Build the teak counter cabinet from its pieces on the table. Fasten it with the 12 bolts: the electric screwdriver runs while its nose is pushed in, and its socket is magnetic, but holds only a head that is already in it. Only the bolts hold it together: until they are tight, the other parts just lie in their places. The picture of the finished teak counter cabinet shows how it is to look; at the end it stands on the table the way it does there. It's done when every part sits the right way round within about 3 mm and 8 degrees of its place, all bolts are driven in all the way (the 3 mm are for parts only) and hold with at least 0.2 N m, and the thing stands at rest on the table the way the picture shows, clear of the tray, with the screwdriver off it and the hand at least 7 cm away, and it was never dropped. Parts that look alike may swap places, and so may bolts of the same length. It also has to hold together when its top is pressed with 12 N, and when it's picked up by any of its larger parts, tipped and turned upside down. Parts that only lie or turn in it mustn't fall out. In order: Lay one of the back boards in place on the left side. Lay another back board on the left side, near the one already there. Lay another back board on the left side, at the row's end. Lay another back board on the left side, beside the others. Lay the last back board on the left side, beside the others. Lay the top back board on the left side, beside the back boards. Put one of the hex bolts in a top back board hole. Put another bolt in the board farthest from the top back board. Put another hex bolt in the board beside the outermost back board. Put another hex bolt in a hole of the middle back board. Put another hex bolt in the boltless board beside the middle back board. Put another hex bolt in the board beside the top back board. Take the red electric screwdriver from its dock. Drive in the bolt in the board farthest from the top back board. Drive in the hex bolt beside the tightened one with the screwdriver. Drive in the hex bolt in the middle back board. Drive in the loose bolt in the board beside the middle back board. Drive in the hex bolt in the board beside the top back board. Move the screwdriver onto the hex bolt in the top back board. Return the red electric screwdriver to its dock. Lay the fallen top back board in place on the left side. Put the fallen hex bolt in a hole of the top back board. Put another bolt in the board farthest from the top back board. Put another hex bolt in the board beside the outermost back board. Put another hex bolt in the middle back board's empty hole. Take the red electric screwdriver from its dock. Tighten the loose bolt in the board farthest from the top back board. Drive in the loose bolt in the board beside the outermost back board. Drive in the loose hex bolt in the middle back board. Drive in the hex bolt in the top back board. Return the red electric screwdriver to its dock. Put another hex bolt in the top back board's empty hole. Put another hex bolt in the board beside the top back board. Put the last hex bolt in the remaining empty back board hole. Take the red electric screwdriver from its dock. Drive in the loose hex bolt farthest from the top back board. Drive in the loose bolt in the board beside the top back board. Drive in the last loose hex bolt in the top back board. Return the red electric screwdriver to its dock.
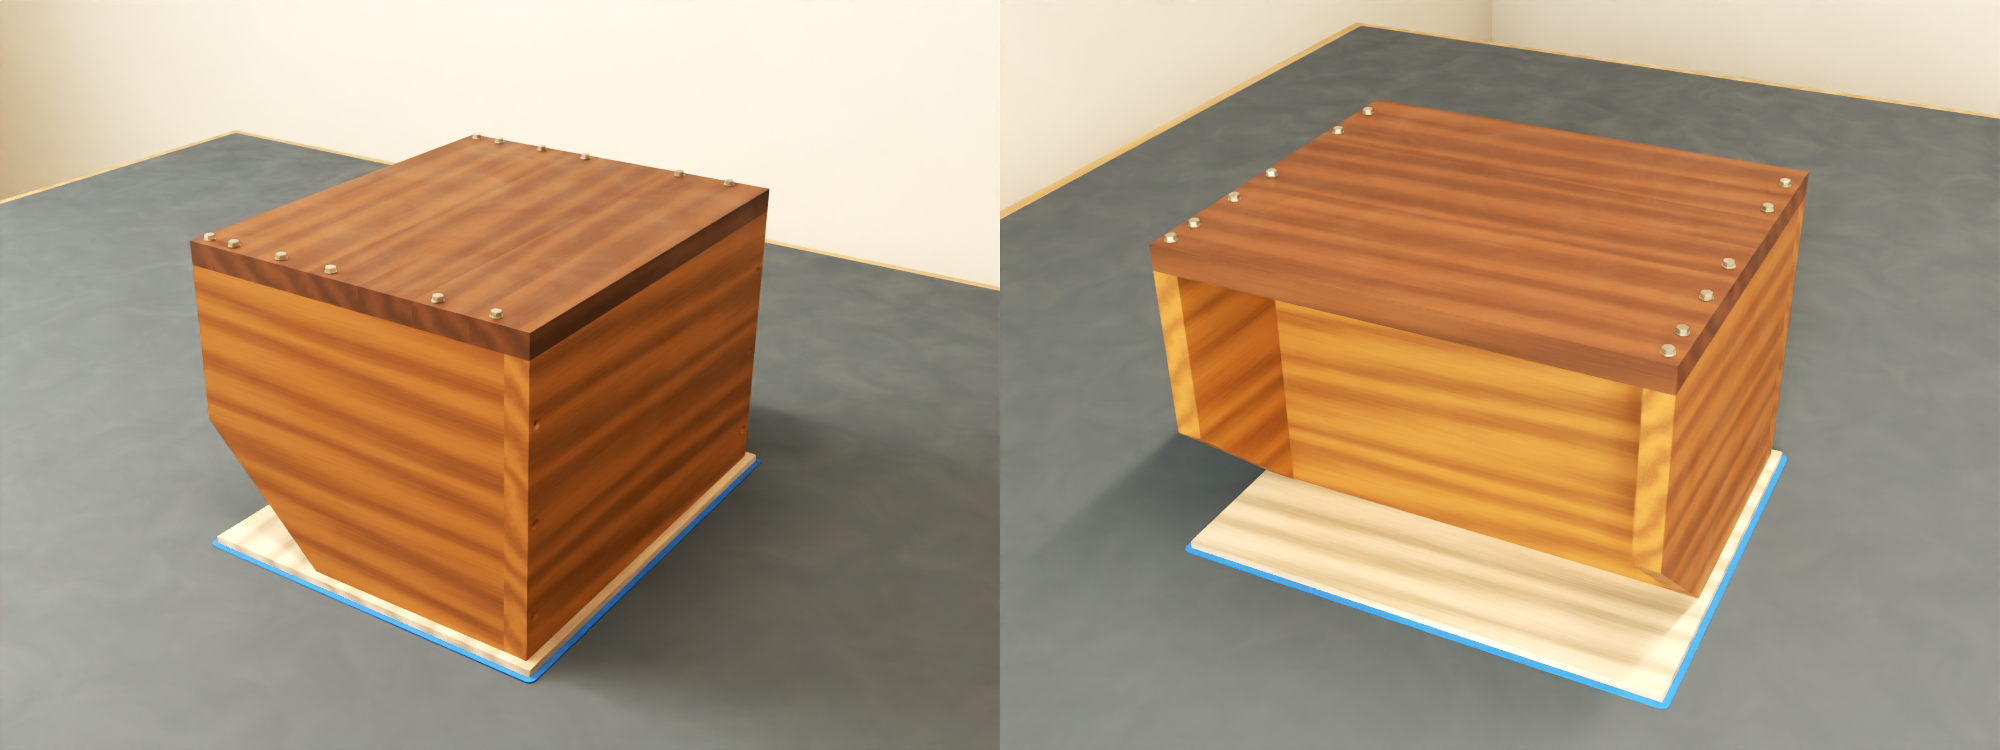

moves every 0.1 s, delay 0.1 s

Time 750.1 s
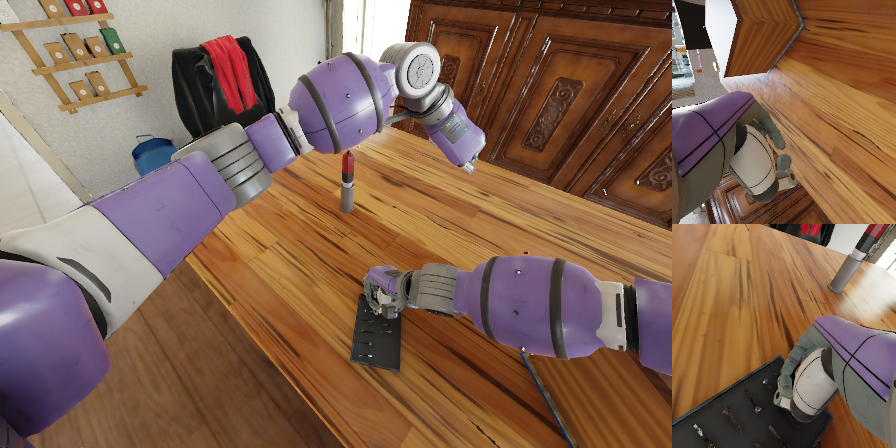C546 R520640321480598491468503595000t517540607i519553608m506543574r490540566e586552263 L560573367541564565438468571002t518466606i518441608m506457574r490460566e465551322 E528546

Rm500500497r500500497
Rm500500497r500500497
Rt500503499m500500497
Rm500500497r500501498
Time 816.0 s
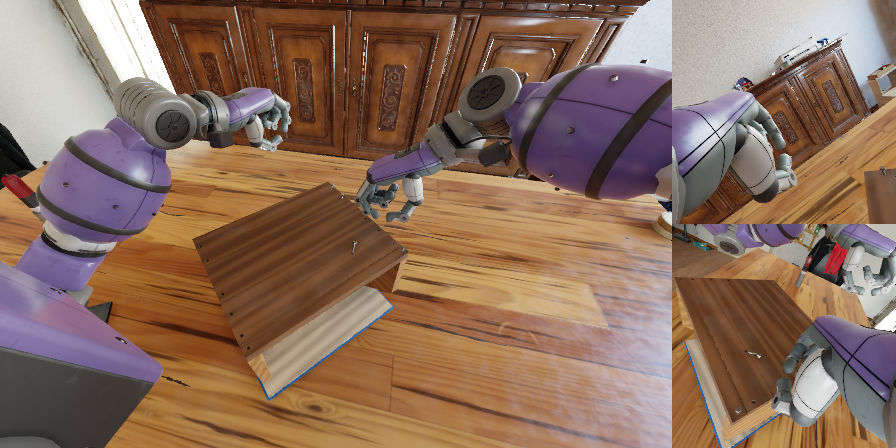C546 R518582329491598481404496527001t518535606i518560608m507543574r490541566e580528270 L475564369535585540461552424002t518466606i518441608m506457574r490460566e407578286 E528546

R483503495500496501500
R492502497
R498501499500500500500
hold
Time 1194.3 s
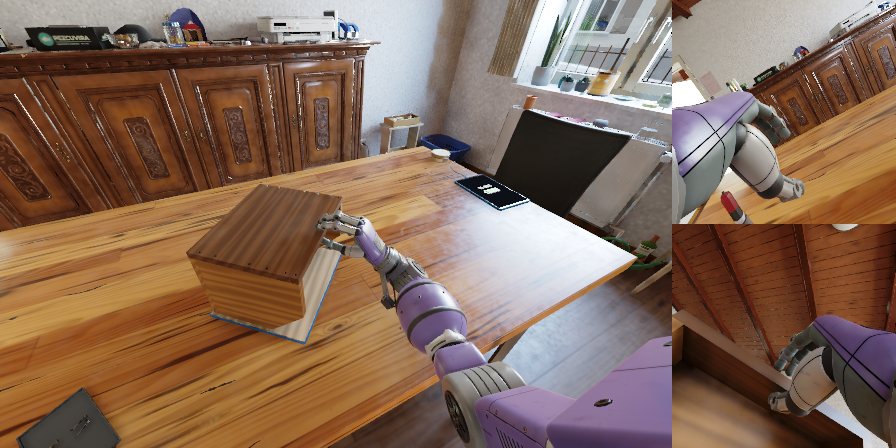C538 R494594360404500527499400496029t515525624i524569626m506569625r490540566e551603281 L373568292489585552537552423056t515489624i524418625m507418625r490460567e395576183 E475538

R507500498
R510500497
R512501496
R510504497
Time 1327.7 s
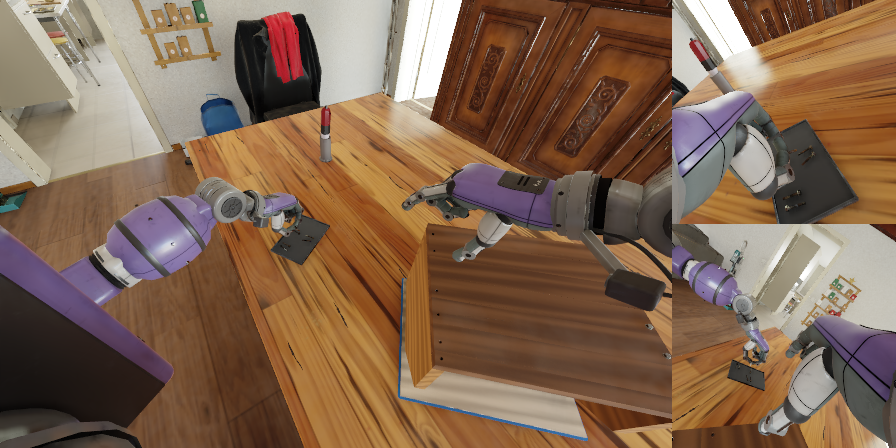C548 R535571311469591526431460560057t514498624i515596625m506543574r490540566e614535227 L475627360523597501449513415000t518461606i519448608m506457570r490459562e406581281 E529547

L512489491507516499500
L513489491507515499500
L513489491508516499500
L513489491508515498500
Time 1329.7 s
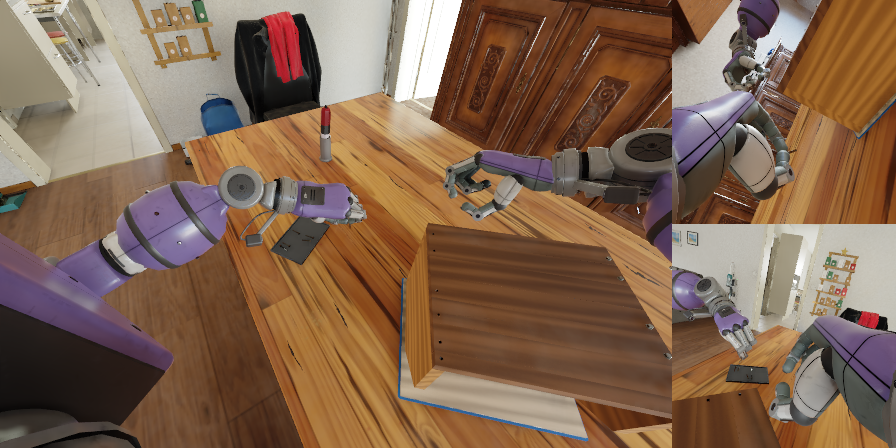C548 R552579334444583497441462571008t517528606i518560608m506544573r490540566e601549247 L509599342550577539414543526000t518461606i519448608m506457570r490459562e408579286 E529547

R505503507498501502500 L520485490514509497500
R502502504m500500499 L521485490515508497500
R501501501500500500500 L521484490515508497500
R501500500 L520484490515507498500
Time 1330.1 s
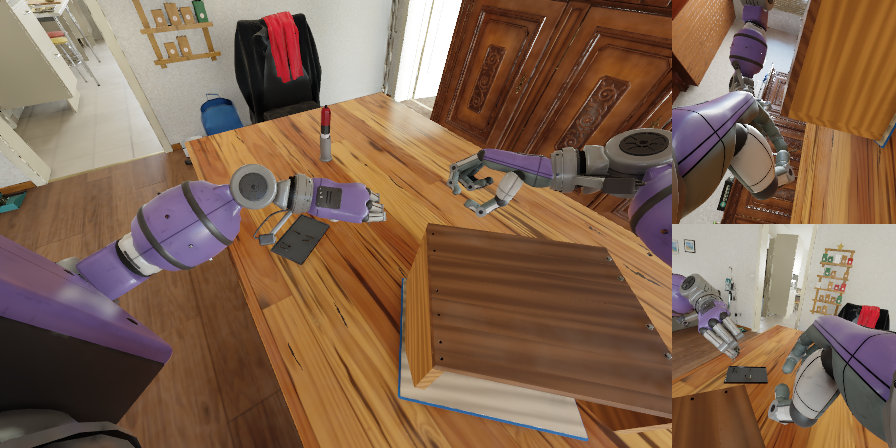C548 R554581337441581495442463573008t517528606i518558607m506543572r490540564e597550251 L519592338559565548420538547000t518461606i519448608m506457570r490459562e412582288 E529547

L521484489516506498500
L521484489516506497500
L521484489516505498500
L521483489516504498500
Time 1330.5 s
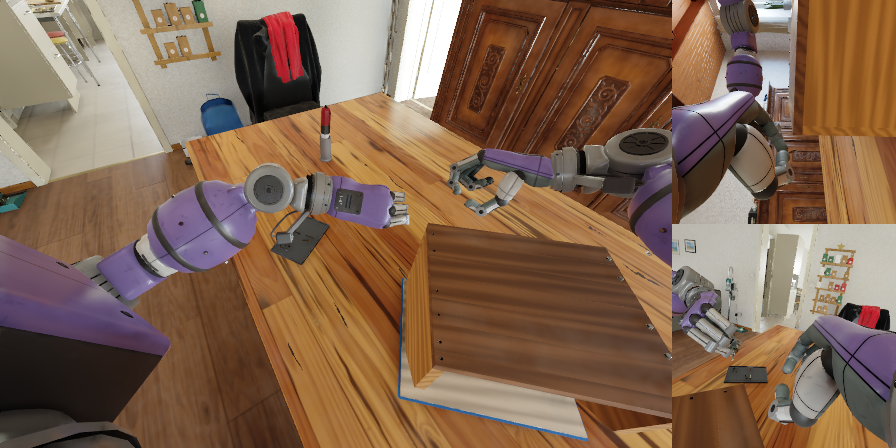C548 R554581337441581494442463573008t517528606i518558607m506544572r490540564e597550251 L528584333566551555427527562000t518461606i519448608m506457570r490459562e417584290 E529547

L520483488514503498500
L519484488514503499500
L517486489513502499500
L514489491512501499500
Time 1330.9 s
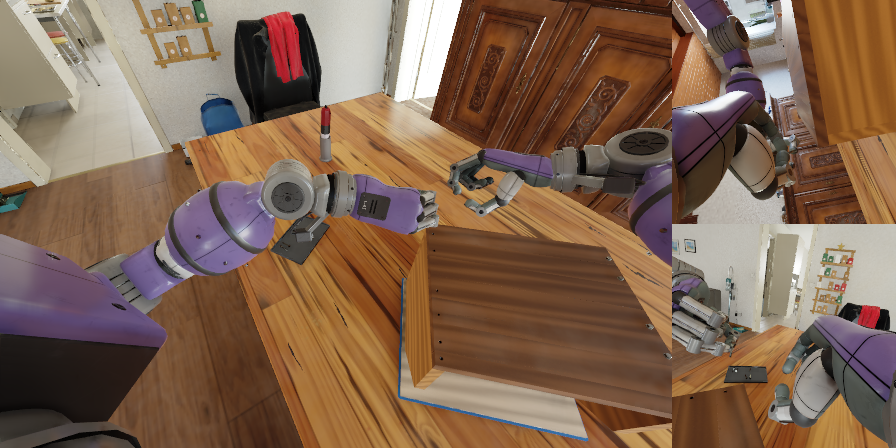C548 R554581337441581494442463573008t517528606i518558607m506544572r490540564e597550251 L537576328570536562430514571000t518461606i519448608m506457570r490459562e423586293 E529547

L512491492510501499500
L509492495508501500500
L507494496505501500500
L504497497503500500500
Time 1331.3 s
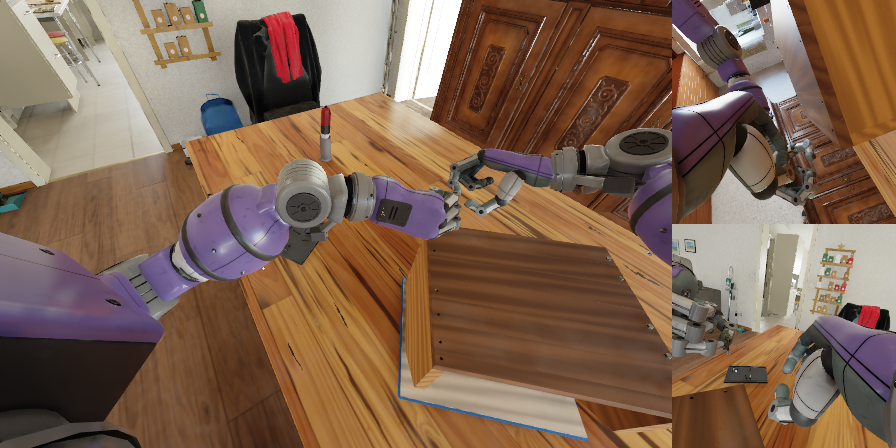C548 R554581337441581494442463573008t517528606i518558607m506544572r490540564e597550251 L542572325571525566432503573000t518461606i519448608m506457570r490459562e428588294 E529547

L502498498502500500500
L501499499
hold
hold
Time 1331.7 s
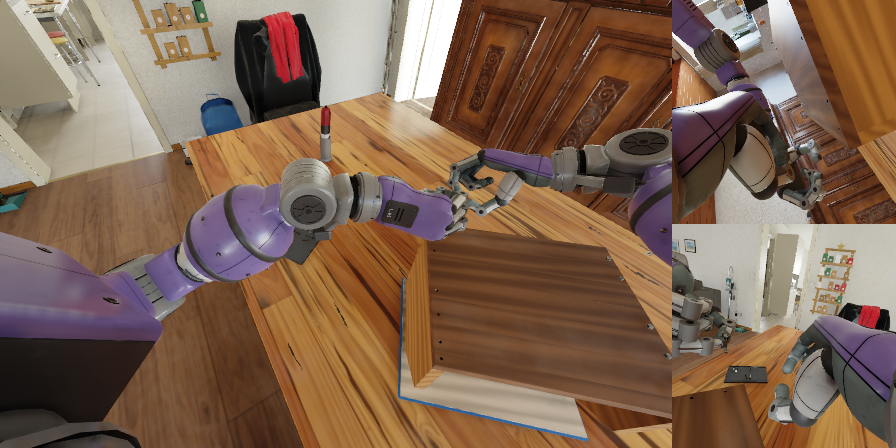C548 R554581337441581494442463573008t517528606i518558607m506544572r490540564e597550251 L544571324571523566432500573000t518461606i519448608m506457570r490459562e430588294 E529547

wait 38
L500501500
L500502500m500499501
L500505500r500500501
L500508499
L500511499m500500501
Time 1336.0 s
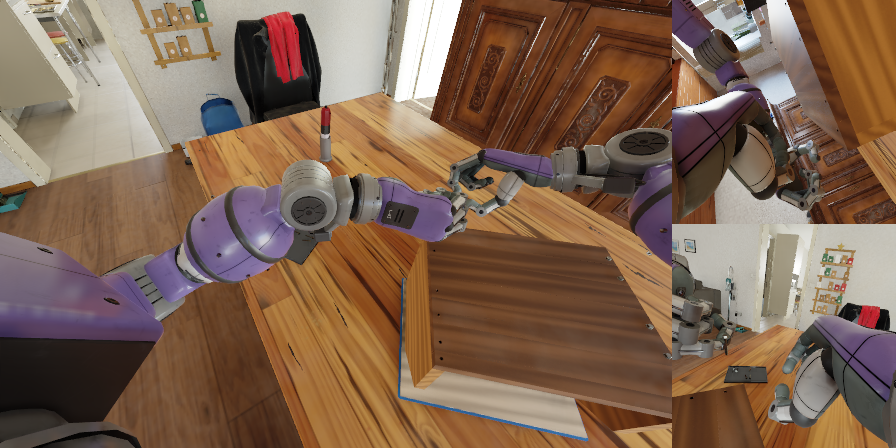C548 R554581337441581494442463573008t517528606i518558607m506544572r490540564e597550251 L544572325571523566432500573000t518461606i519448608m506456570r490459563e430589294 E529547

L500513499
L500514500
L500514500
L500514500e499504492
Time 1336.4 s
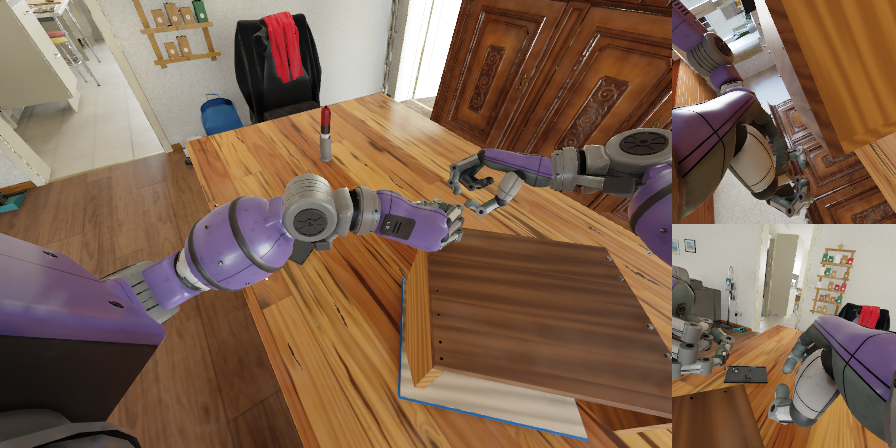C548 R554581337441581494442463573008t517528606i518558607m506544572r490540564e597550251 L544577324571523566432500573000t518461606i519448608m506457571r490459563e428590292 E529547

L500513500
L501510500m500500501
L501507500
L500504500
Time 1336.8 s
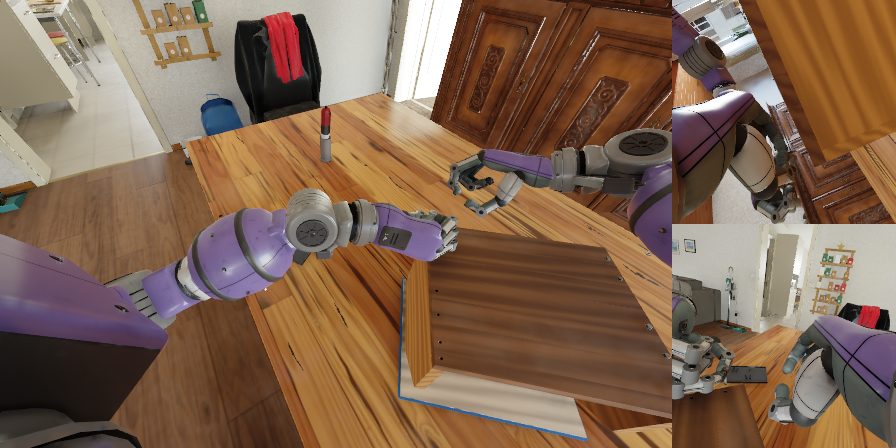C548 R554581337441581494442463573008t517528606i518558607m506544572r490540564e597550251 L544583324571523566432500573000t518461606i519448608m506457571r490459563e427591289 E529547

hold
hold
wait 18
L500501499
hold
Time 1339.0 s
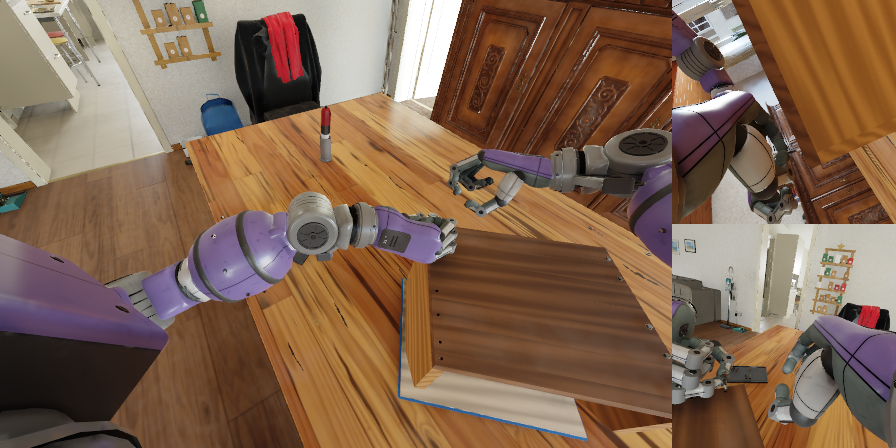C548 R554581337441581494442463573008t517528606i518558607m506544572r490540564e597550251 L544584324571523566432500573000t518461606i519448608m506457572r490459563e427591289 E529547

L501501500
L501501500
hold
L500501500
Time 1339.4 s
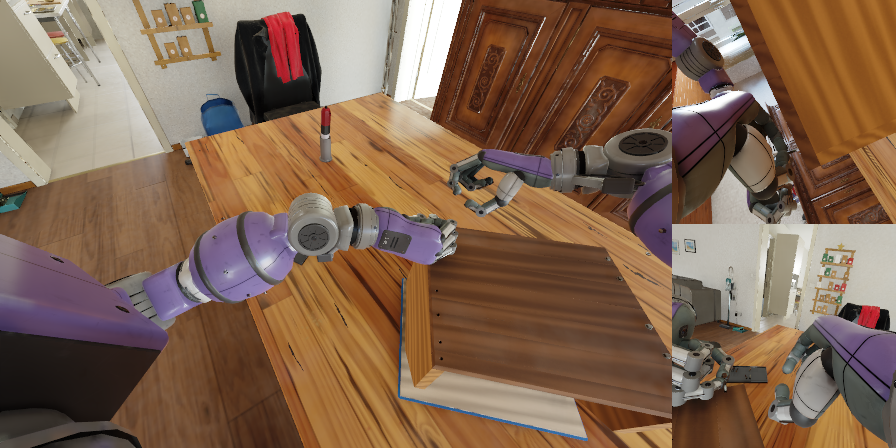C548 R554581337441581494442463573008t517528606i518558607m506544572r490540564e597550251 L544584324571523566432500573000t518461606i519448608m506457572r490459563e427591289 E529547

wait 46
L499501500
L499502500
L499503500
hold
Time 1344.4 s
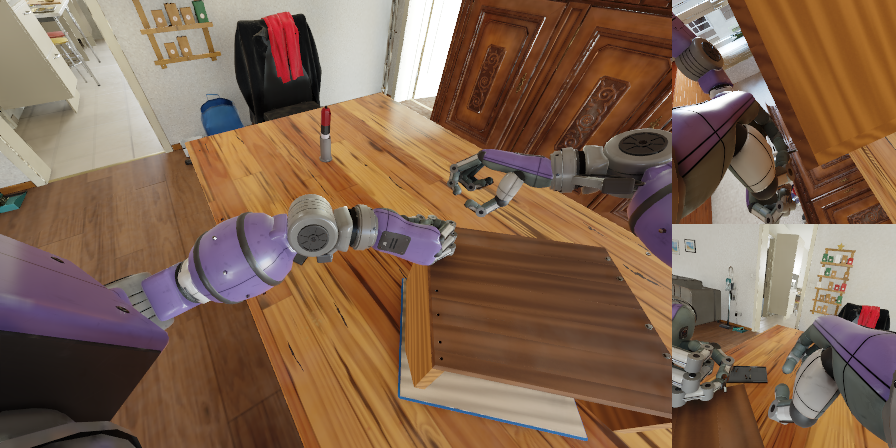C548 R554581337441581494442463573008t517528606i518558607m506544572r490540564e597550251 L544585324571523566432500573000t518461606i519448608m506457572r490459563e427591289 E529547

hold
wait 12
L501501500t500499500
L501502500t500501500i500499500
Lt500502500i500498500
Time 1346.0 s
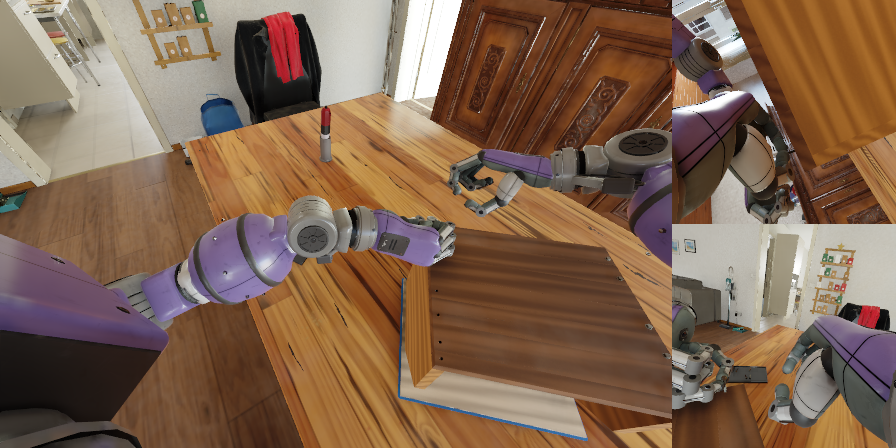C548 R554581337441581494442463573008t517528606i518558607m506544572r490540564e597550251 L544585324571523566432500573000t518461606i519448608m506457572r490459563e427591289 E529547

Lt500503500i500497500
Lt500505500i499494500m500500501r500500501
Lt500503500m500500502r500501502
hold
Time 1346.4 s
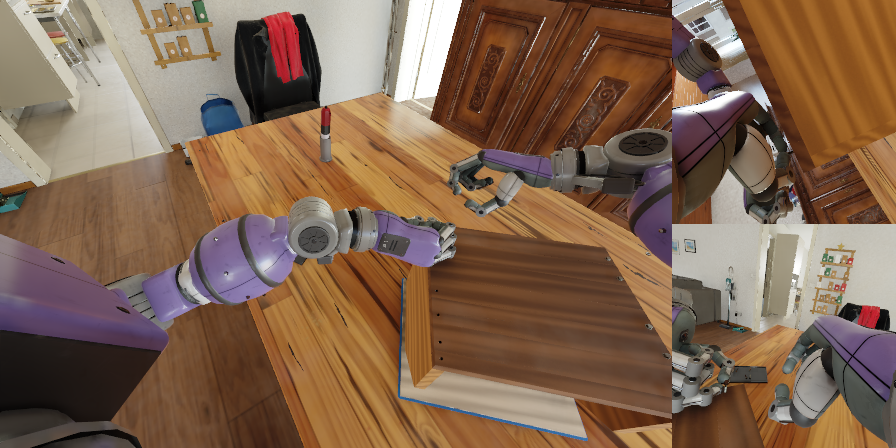C548 R554581337441581494442463573008t517528606i518558607m506544572r490540564e597550251 L544586324571523566432500573000t517464606i519444608m506457572r490459563e427591288 E529547

hold
Lr500500501
L499500499
L498499498
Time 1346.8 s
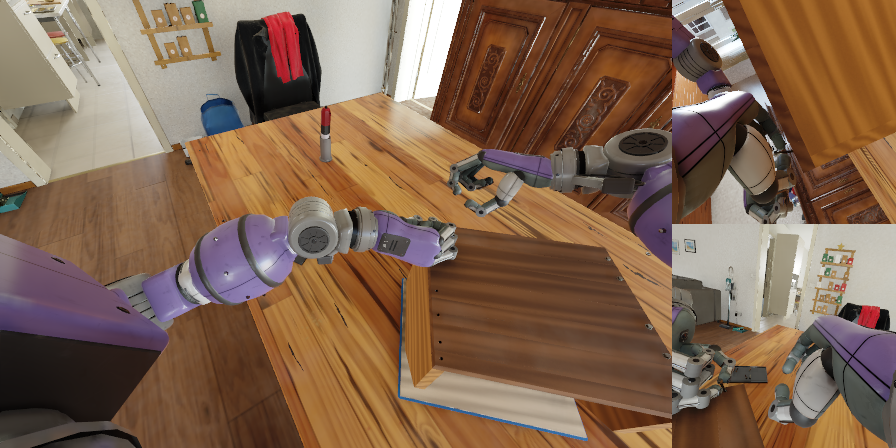C548 R554581337441581494442463573008t517528606i518558607m506544572r490540564e597550251 L544586324571523566432500573001t517465606i518441608m506457574r490460565e427591288 E529547

L497499498
L496499496m500500501
L495498495
L496496496
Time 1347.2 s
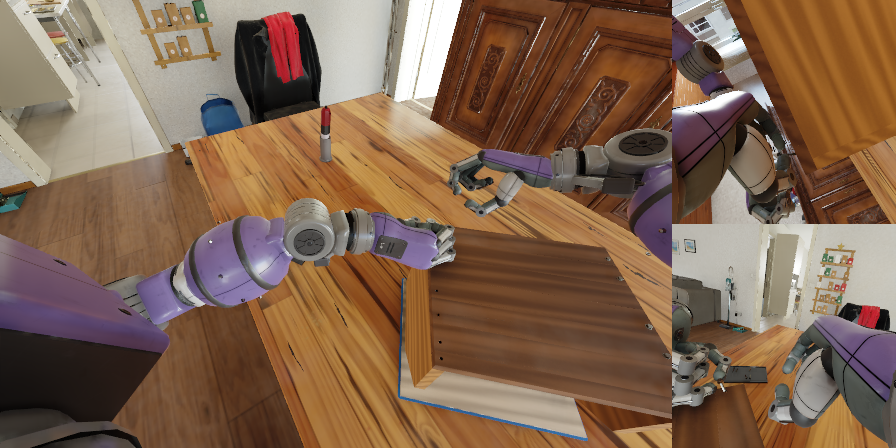C548 R554581337441581494442463573008t517528606i518558607m506544572r490540564e597550251 L543585323571523566432501573001t517465606i518441608m506457574r490460566e425591288 E529547

L497493497
L498488498
L498483499
L499478500
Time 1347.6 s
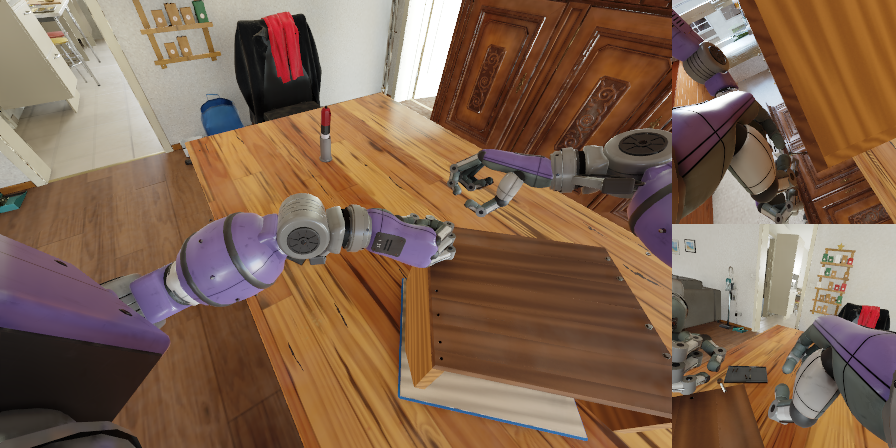C548 R554581337441581494442463573008t517528606i518558607m506544572r490540564e597550251 L541581322571523566432500573002t517465606i518441608m506457575r490460566e424591288 E529547

L500476500
L501480500
L501486500
L500492500
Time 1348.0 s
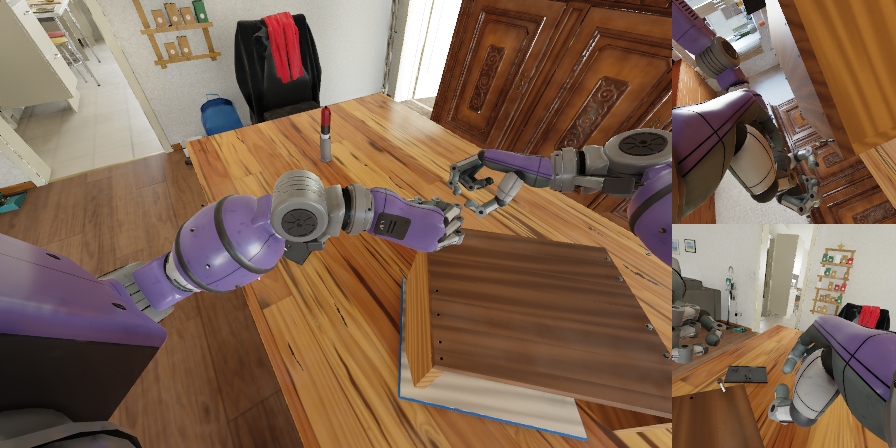C548 R554581337441581494442463573008t517528606i518558607m506544572r490540564e597550251 L541572322571523566432500573002t517465606i518441608m506457575r490460566e426589291 E529547

hold
hold
L500500500
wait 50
L501503501t500504500i499496499
L503508502e502505496
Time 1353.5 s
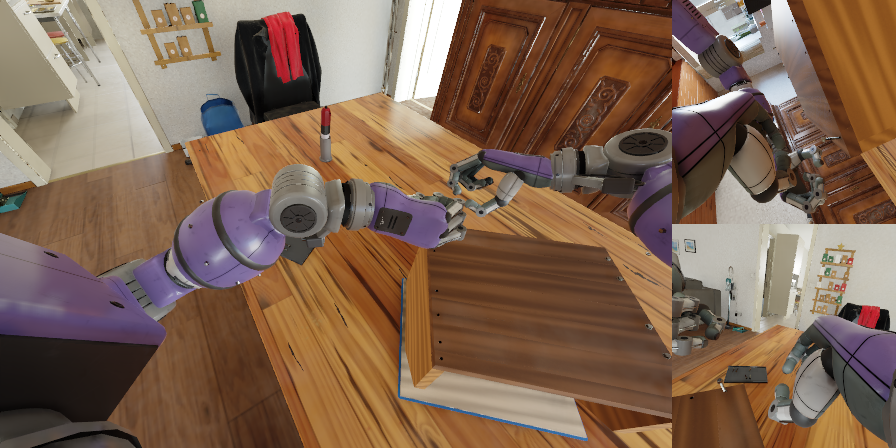C548 R554581337441581494442463573008t517528606i518558607m506544572r490540564e597550251 L541571322571523566432500573002t517465606i518441608m506457575r490460566e427589292 E529547

L504514504
L505518505
L505519505t500501500i500499500
L503518503
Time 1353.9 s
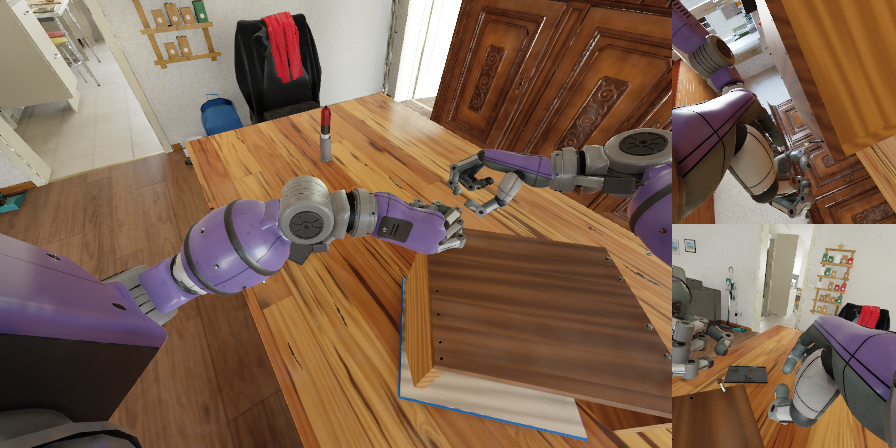C548 R554581337441581494442463573008t517528606i518558607m506544572r490540564e597550251 L543577323571523566432500573007t517469606i518437607m506457575r490460566e428590291 E529547

L501515501
L500511501
L500508501
L500504502
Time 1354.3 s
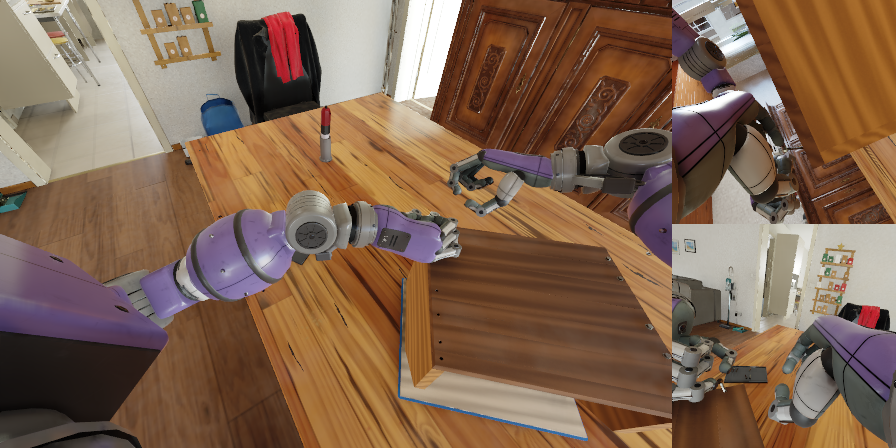C548 R554581337441581494442463573008t517528606i518558607m506544572r490540564e597550251 L544583324571523566432501573008t517470606i518436607m506457575r490460566e427591289 E529547

L499501502
L499499502
L499499502
L499500502
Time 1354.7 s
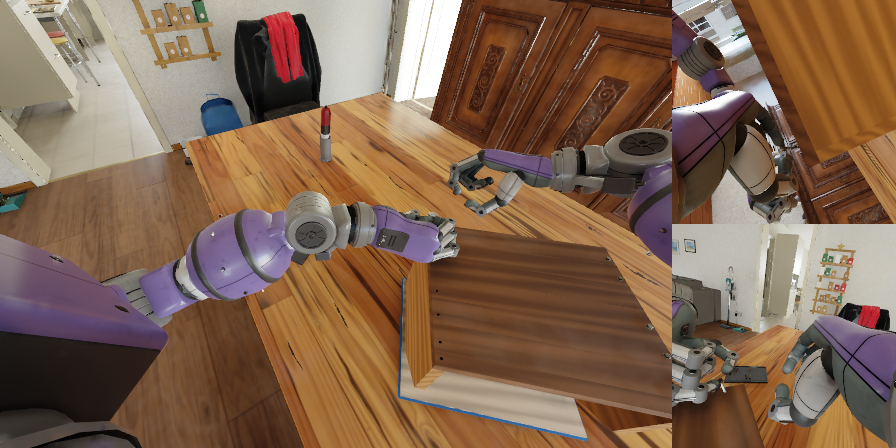C548 R554581337441581494442463573008t517528606i518558607m506544572r490540564e597550251 L543584325571523566432501573008t517470606i518436607m506457575r490460566e426590289 E529547

L499500502
L500500502
L500500502
L499500502
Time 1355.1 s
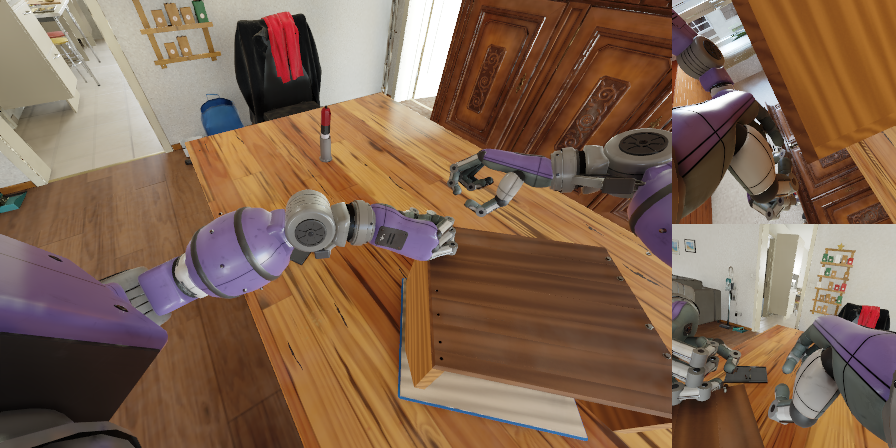C548 R554581337441581494442463573008t517528606i518558607m506544572r490540564e597550251 L543584326571523566432500573008t517470606i518436607m506457575r490460566e426590290 E529547

L499500502
hold
L500500501
L499500501
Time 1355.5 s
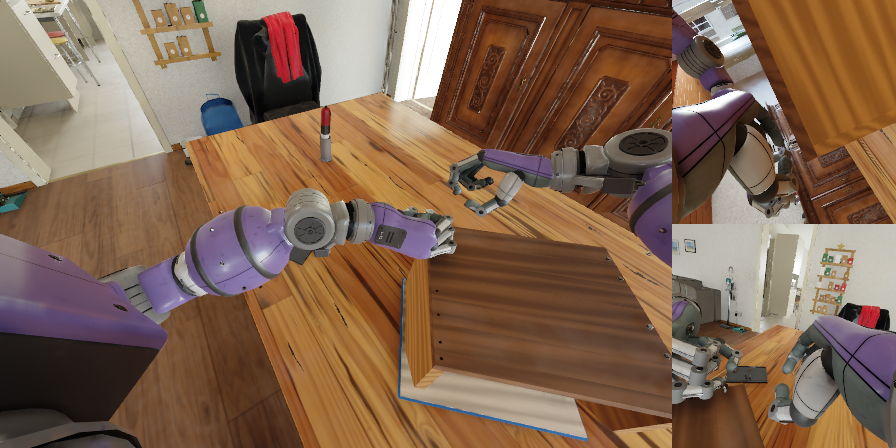C548 R554581337441581494442463573008t517528606i518558607m506544572r490540564e597550251 L543584326571523566432500573008t517470606i518436607m506457575r490460566e426589290 E529547

L500499500
L500497499
L500493497
L498487494
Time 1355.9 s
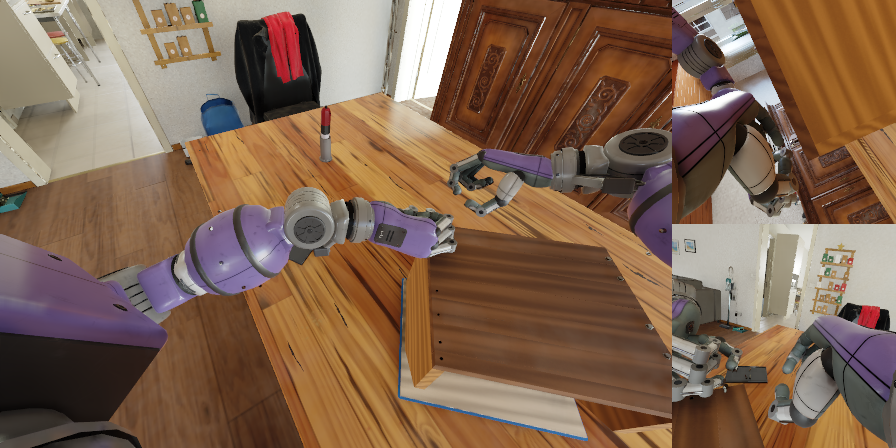C548 R554581337441581494442463573008t517528606i518558607m506544572r490540564e597550251 L543583326571523566432500573008t517470606i518436607m506457575r490460566e426589291 E529547

L497481492
L497479492e504502500
L498480493
L498484493
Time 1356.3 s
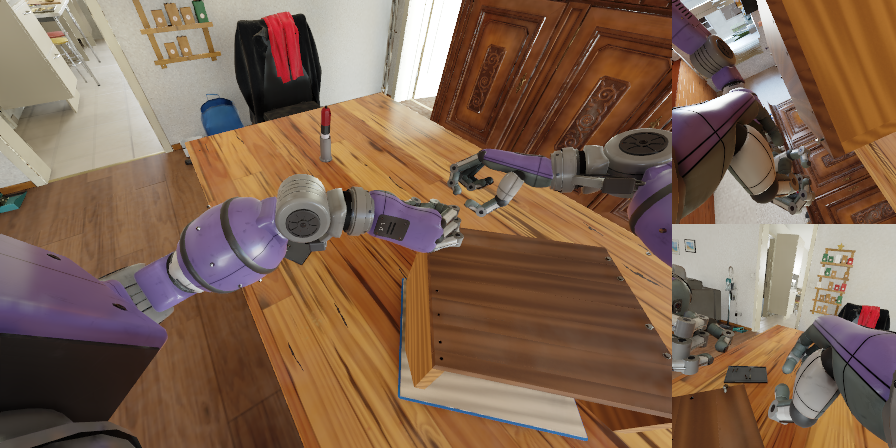C548 R554581337441581494442463573008t517528606i518558607m506544572r490540564e597550251 L542575323571523566432500573008t517470606i518436607m506457575r490460566e426589291 E529547

L498489495
hold
L500499500
hold
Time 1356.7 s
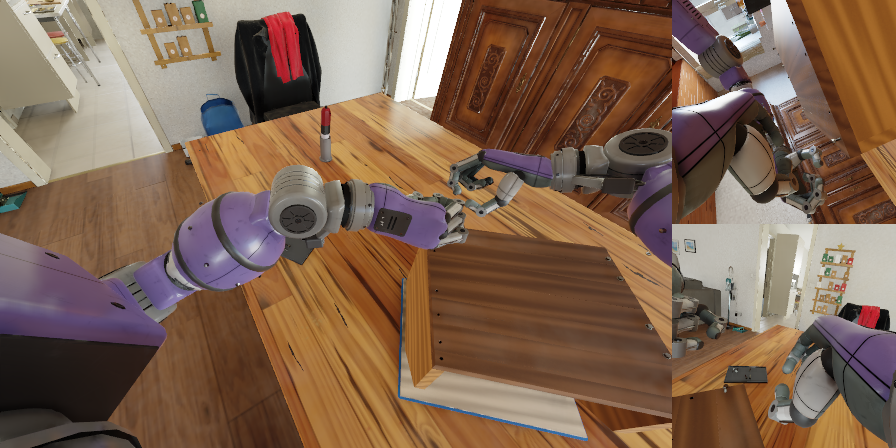C548 R554581337441581494442463573008t517528606i518558607m506544572r490540564e597550251 L541571321571523566432500573008t517470606i518436607m506457575r490460566e427589292 E529547

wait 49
R500498500
R500494500
R500490500
R500489500
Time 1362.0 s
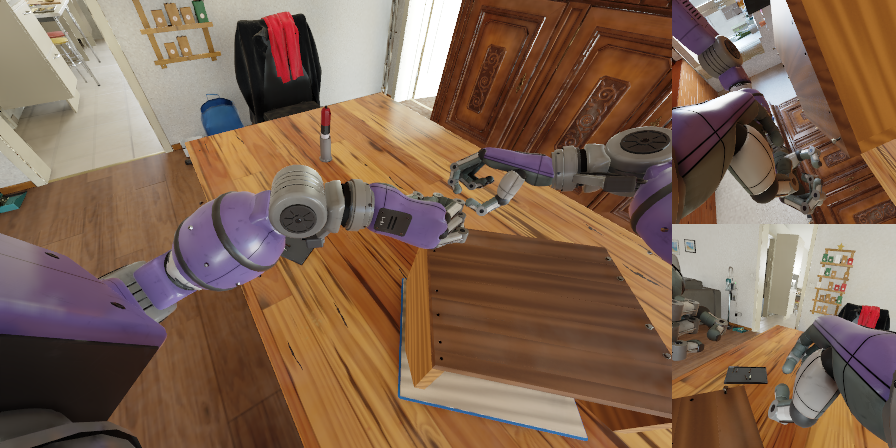C548 R554580337441581494442463573008t517528606i518558607m506544572r490540564e597549251 L541571321571523566432500573008t517470606i518436607m506457575r490460566e427589292 E529547

R500490500
R500495500
hold
hold
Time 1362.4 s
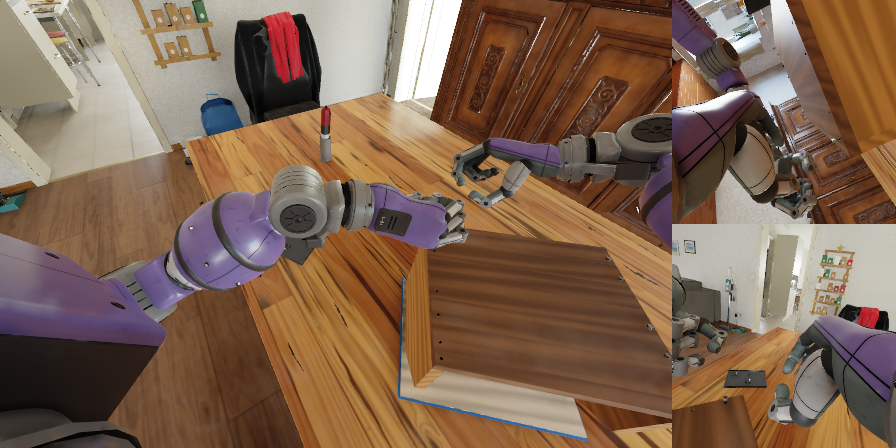C548 R554576337441581494442463573008t517528606i518558607m506544572r490540564e598548251 L541571321571523566432500573008t517470606i518436607m506457575r490460566e427589292 E529547

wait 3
B500501499
B500503497
B500506495
B499509493
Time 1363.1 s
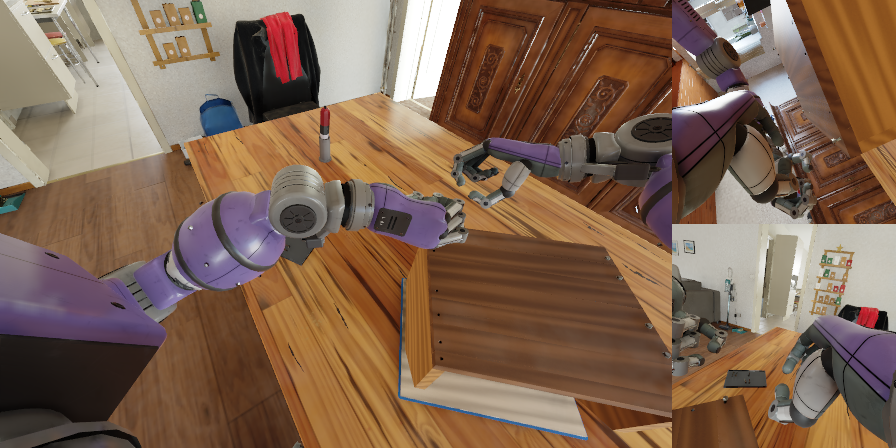C548 R554576337441581494442463573008t517528606i518558607m506544572r490540564e598548251 L541571321571523566432500573008t517470606i518436607m506457575r490460566e427589291 E529547

B499511491
R499499500 B499513488
B499516485
B499518484
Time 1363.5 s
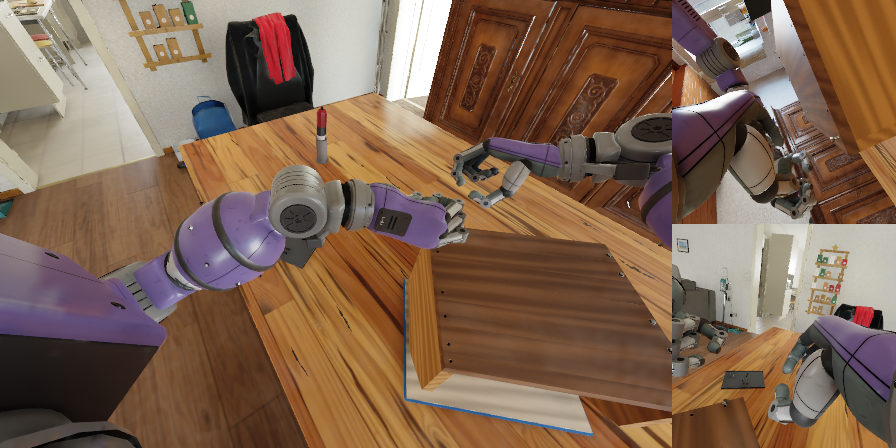C548 R554576337441581494442463573008t517528606i518558607m506544572r490540564e598548252 L541571321571523566432500573008t517470606i518436607m506457575r490460566e427589291 E529547

B499521482
B499524480
B499525478
B499527476
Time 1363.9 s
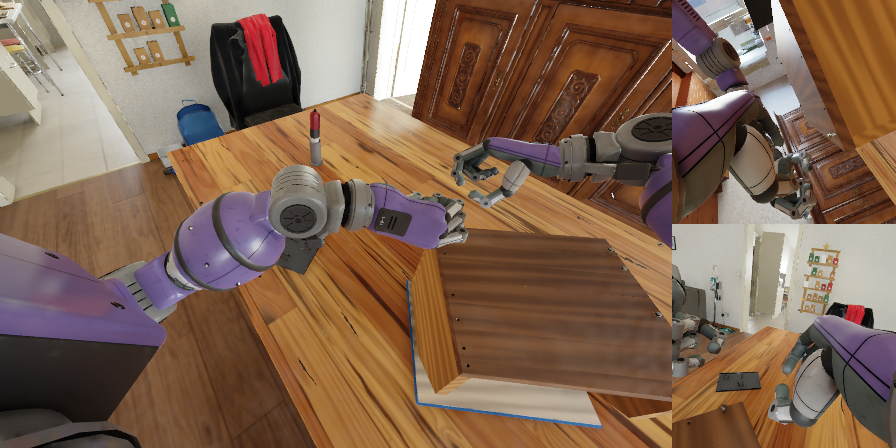C548 R554576337441581494442463573008t517528606i518558607m506544572r490540564e599548252 L541571321571523566432500573008t517470606i518436607m506457575r490460566e428589291 E529547

B499529474
B499531474
B498532473
B498533471
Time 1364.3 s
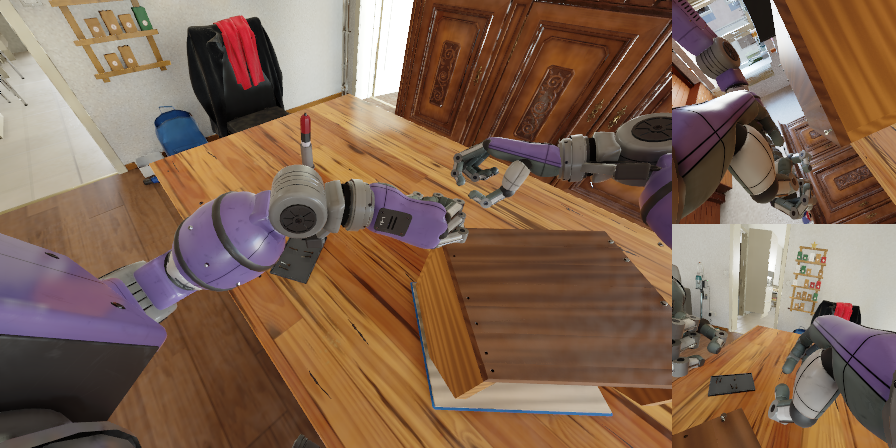C548 R554576337441581494442463573008t517528606i518558607m506544572r490540564e599548252 L541571321571523566432500573008t517470606i518436607m506457575r490460566e428589290 E529547

B499535469
B499537468
B498538467
B498538466
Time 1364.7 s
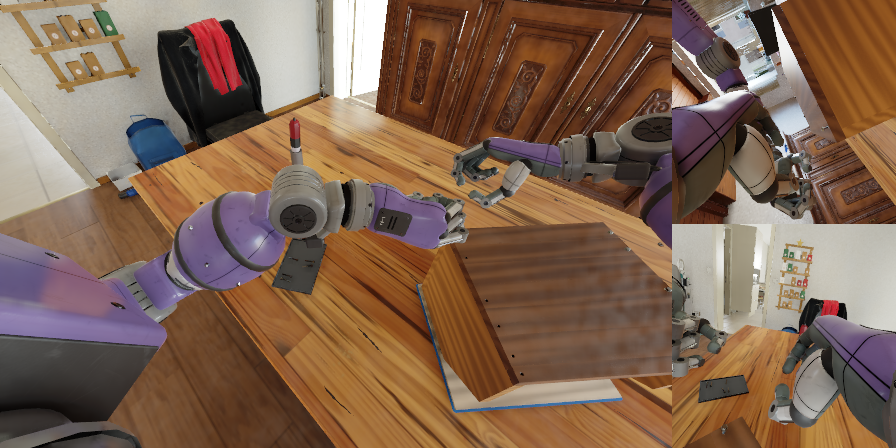C548 R554576337441581494442463573008t517528606i518558607m506544572r490540564e599548252 L541571321571523566432500573008t517470606i518436607m506457575r490460566e428589290 E529547

B499538467
B499540466
B499539466
B499540465
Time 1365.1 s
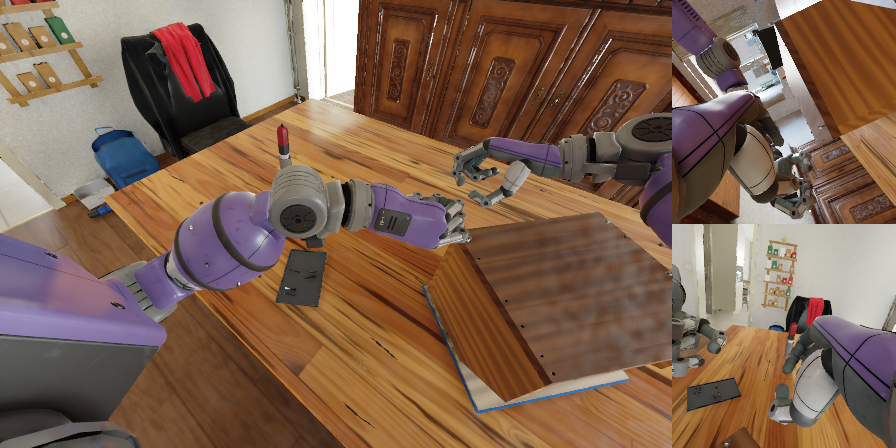C548 R554576337441581494442463573008t517528606i518558607m506544572r490540564e599548252 L541571321571523566432500573008t517470606i518436607m506457575r490460566e428589290 E529547

B498539466
B498539466
B499538466
B499539466
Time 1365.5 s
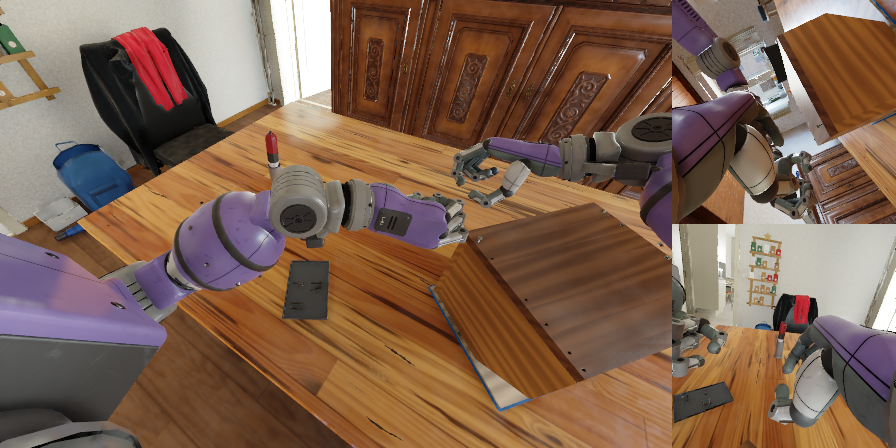C548 R554576337441581495442463573008t517528606i518558607m506544572r490540564e599548252 L541571321571523566432500573008t517470606i518436607m506457575r490460566e428589290 E529547

B498538467
B498537468
B499535469
B499534470
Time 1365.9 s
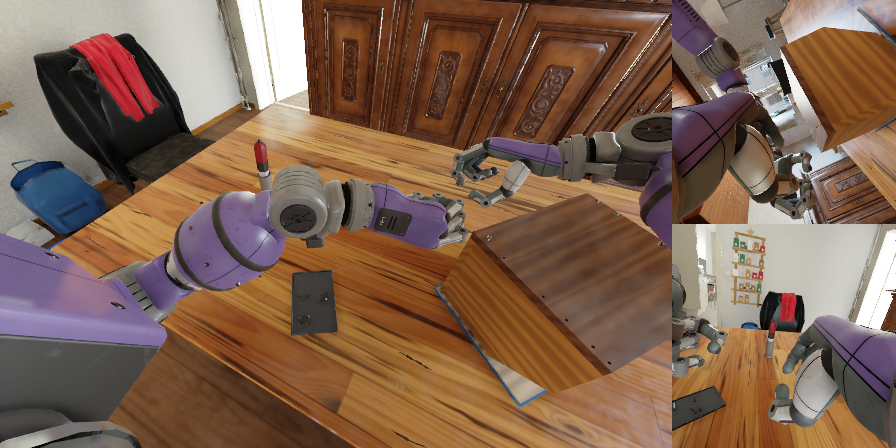C548 R554576337441581494442463573008t517528606i518558607m506544572r490540564e599548252 L541571321571523566432500573008t517470606i518436607m506457575r490460566e428589290 E529547

B499533471
B499531473
B498529475
B498527477
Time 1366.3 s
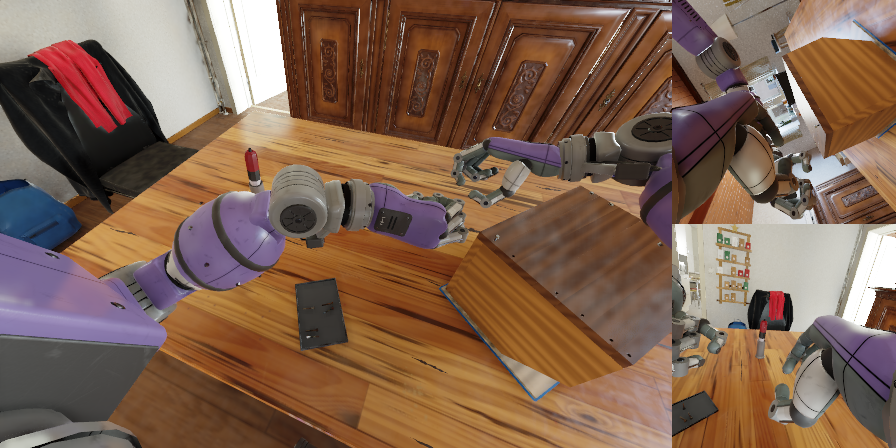C548 R554576337441581494442463573008t517528606i518558607m506544572r490540564e599548252 L541571321571523566432500573008t517470606i518436607m506457575r490460566e428589290 E529547

B499525478
B499524479
B499522481
B499519483
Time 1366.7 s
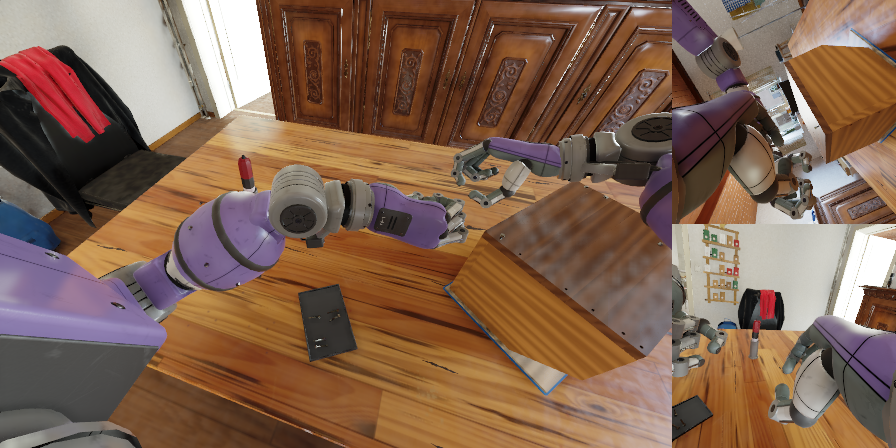C548 R554576337441581494442463573008t517528606i518558607m506544572r490540564e599548251 L541571321571523566432500573008t517470606i518436607m506457575r490460566e428589291 E529547

B499517485
B499514487
B499512490
B500509492
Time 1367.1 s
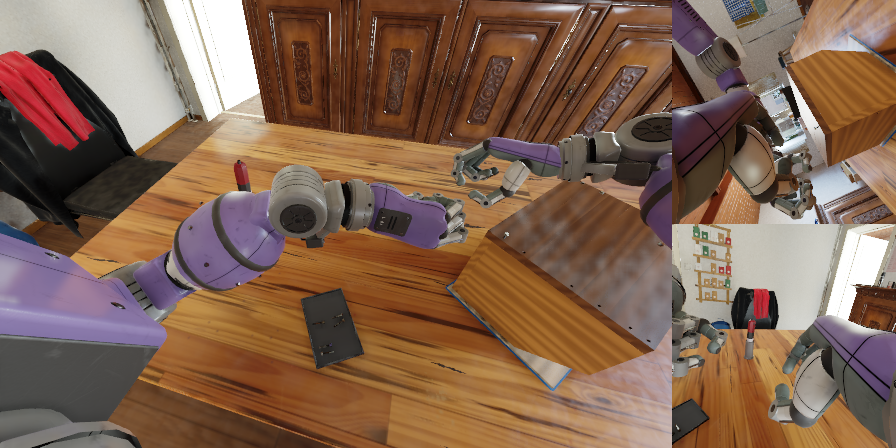C548 R554576337441581494442463573008t517528606i518558607m506544572r490540564e599548251 L541571321571523566432500573008t517470606i518436607m506457575r490460566e428589291 E529547

B500507494
hold
hold
hold
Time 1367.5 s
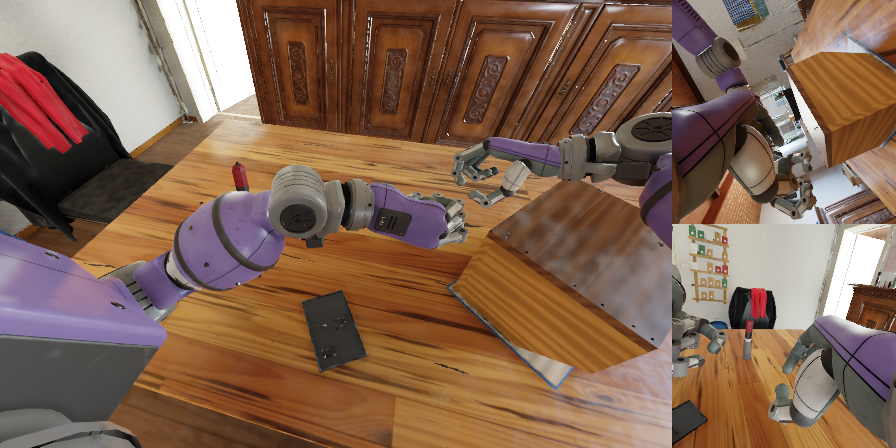C548 R554576337441581494442463573008t517528606i518558607m506544572r490540564e598548251 L541571321571523566432501573008t517470606i518436607m506457575r490460566e427589292 E529547

hold
hold
hold
hold
